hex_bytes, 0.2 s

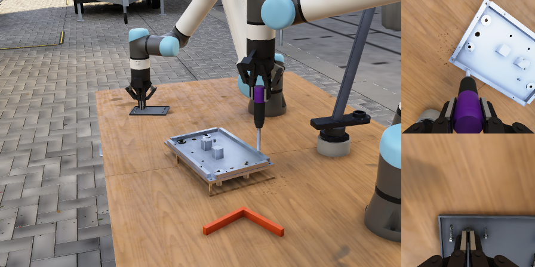R -258 604 1820, -3 100 1, 99 3 -11, 2. L 150 393 1251, 0 100 2, -86 -1 52, 31. Camera 1393, -1 38 93, 100 4 0

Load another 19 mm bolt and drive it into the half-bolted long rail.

7FF800800800800800FE8800800800800800800FFF
